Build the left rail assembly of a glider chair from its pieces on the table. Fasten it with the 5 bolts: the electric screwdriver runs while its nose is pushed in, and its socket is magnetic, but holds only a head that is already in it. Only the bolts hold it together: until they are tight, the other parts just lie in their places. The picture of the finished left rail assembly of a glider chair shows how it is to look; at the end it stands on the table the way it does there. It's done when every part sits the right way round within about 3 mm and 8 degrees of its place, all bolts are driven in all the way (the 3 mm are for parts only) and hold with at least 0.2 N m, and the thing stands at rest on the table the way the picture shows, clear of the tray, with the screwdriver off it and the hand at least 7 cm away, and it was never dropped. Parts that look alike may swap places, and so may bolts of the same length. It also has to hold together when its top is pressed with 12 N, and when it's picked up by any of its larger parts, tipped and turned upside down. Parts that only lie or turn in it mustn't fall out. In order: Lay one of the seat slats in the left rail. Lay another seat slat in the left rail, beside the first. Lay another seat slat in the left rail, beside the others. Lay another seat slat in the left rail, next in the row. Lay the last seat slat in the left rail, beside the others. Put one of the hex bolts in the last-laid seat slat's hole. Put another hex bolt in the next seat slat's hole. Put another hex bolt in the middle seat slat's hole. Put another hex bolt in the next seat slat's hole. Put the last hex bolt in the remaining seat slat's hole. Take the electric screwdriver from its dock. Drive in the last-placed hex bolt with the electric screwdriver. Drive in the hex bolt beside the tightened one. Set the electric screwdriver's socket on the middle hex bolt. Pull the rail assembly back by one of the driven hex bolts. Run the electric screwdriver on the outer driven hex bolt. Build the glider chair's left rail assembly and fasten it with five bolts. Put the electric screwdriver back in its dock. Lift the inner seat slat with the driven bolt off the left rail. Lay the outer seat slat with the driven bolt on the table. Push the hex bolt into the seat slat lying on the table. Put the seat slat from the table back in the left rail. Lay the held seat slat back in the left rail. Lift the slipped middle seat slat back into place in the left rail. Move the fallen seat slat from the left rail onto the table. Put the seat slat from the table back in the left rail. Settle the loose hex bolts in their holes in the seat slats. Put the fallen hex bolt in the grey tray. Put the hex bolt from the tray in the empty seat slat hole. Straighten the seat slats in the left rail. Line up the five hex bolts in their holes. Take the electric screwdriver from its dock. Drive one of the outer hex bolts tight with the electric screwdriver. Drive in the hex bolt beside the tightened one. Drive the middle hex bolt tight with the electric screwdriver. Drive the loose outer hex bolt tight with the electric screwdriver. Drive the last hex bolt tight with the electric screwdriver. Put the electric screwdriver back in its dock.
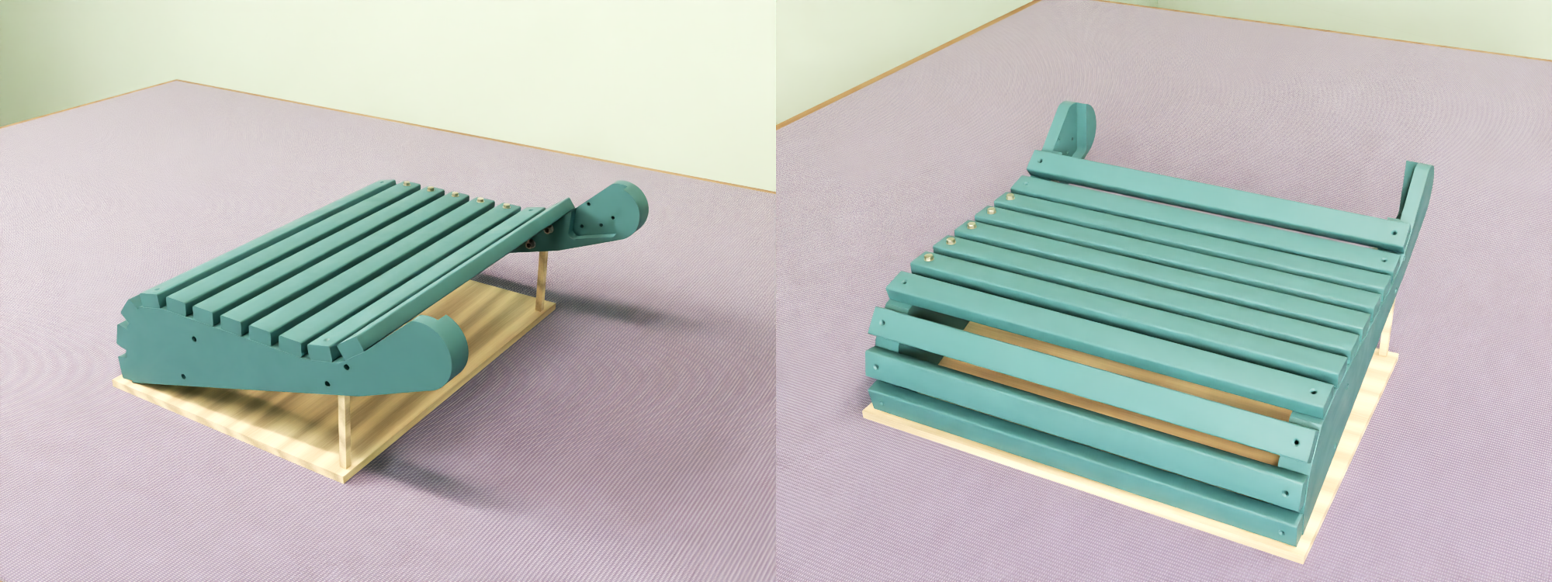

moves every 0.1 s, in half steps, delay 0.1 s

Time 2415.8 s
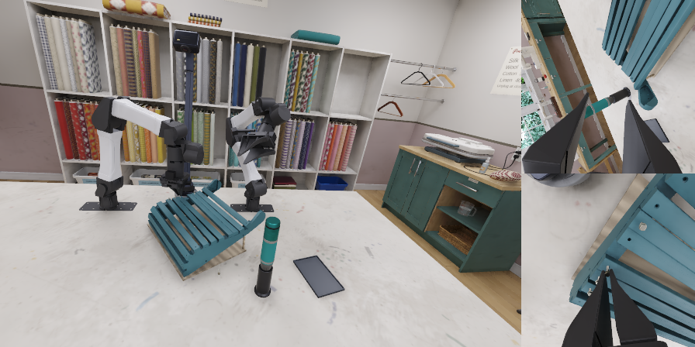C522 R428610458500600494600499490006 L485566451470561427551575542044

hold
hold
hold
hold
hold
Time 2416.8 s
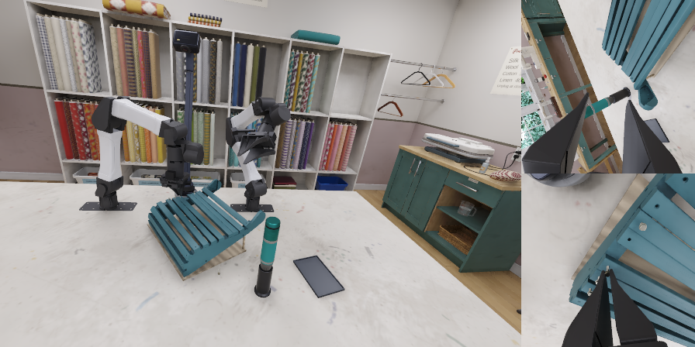C522 R428610458500600494600499491006 L485566451470561427551575542044

hold
hold
hold
hold
hold
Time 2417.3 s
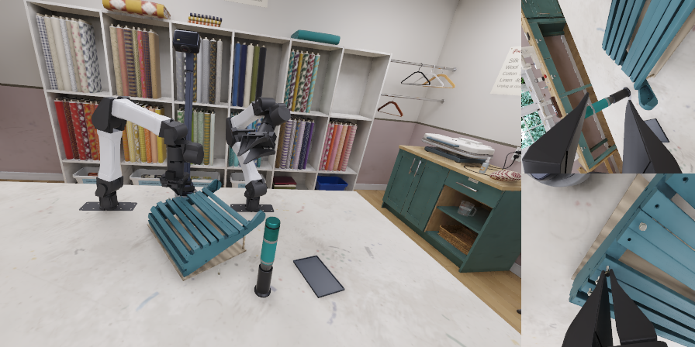C522 R428610458500600494600499491006 L485566451470561427551575542044

hold
hold
hold
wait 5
R494500484495498503500
R494498486496494501500
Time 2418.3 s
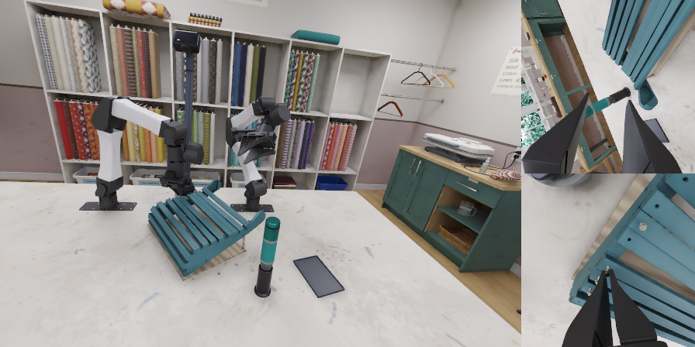C522 R428610458500600494600499491006 L485566451470561427551575542044

R494498486496488501500
R491498483496484501500
R489500480495482503500
R486500477495480503500
R485500475494482505500
